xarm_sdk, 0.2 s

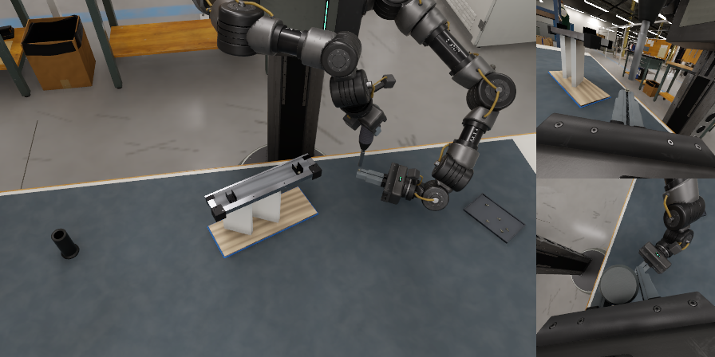R 435 209 292, -36 37 -85, 71 71 1, 37. L 442 218 107, -26 -97 1, -97 26 0, 2. Base. Camera 1267 30 1099, -62 -6 -78, -10 99 1
right.set_servo_cartesian([435.3, 208.6, 292.4, 179.3, -31.2, 135.4])
right.set_gripper_position(288)
left.set_servo_cartesian([441.5, 217.9, 106.9, -10.1, -89.7, 85.0])
left.set_gripper_position(12)
base.move(0.0, 0.0, 0.0)

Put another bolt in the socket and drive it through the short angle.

right.set_servo_cartesian([435.0, 208.5, 293.6, 179.3, -31.3, 135.4])
right.set_gripper_position(210)
left.set_servo_cartesian([439.3, 212.4, 109.3, -40.4, -89.6, 115.3])
left.set_gripper_position(0)
